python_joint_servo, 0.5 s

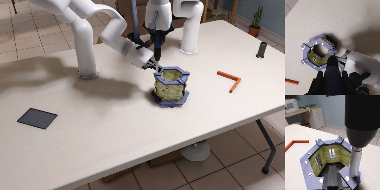R joints 92 -33 -63 166 -171 40 151, 378 -67 916, 73 58 -36, 59 -80 -11, 0. L joints 30 15 24 83 -6 83 11, 415 -87 1086, 0 1 -100, -68 -73 0, 34. Camera 1307 -566 1572, -72 33 -62, 42 91 0
right.servo_j([1.613, -0.580, -1.108, 2.904, -2.989, 0.692, 2.630])
right.gripper.move(0.000)
left.servo_j([0.519, 0.267, 0.420, 1.447, -0.111, 1.451, 0.188])
left.gripper.move(0.034)

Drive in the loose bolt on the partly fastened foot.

right.servo_j([1.625, -0.566, -1.123, 2.905, -2.988, 0.685, 2.639])
left.servo_j([0.514, 0.262, 0.419, 1.475, -0.105, 1.429, 0.185])
left.gripper.move(0.000)
